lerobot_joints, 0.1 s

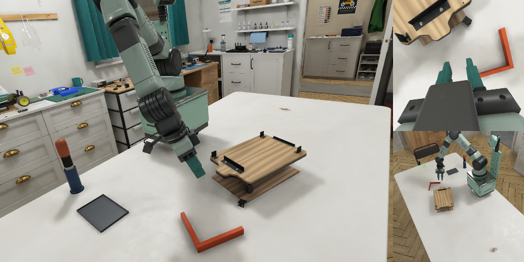R joints 71 48 28 111 4 29 -104, 347 -307 132, 25 29 -92, 76 -64 0, 32. Camera 717 -763 517, -57 71 -41, 80 59 -8
{"j1.pos": 71.1, "j2.pos": 47.9, "j3.pos": 27.9, "j4.pos": 111.4, "j5.pos": 3.9, "j6.pos": 28.6, "j7.pos": -104.1, "grip.pos": 34}

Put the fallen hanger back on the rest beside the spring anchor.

{"j1.pos": 68.0, "j2.pos": 52.1, "j3.pos": 29.1, "j4.pos": 105.6, "j5.pos": 0.7, "j6.pos": 33.6, "j7.pos": -107.5, "grip.pos": 34}
